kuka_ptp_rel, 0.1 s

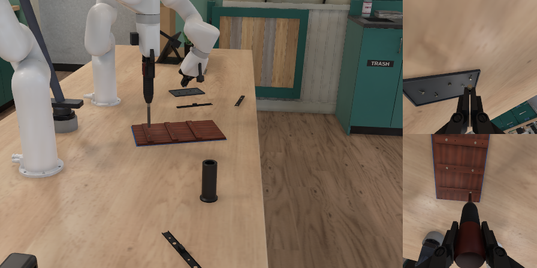R joints 19 -20 21 131 8 68 12, 333 -68 252, -1 1 -100, 41 -91 -1, 34. L joints -3 11 -11 131 -16 62 117, 388 472 72, -43 17 -88, -79 -55 28, 2. Camera 629 -1479 593, -8 93 -37, 100 9 2

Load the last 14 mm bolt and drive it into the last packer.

R: PTP_REL {A1 -0.08, A2 0.22, A3 0.16, A4 -0.34, A5 -0.07, A6 0.09, A7 0.64}
R: GRIP(0.0)
L: PTP_REL {A1 -0.19, A2 0.39, A3 1.65, A4 -1.61, A5 4.19, A6 2.59, A7 -6.80}
L: GRIP(0.0)
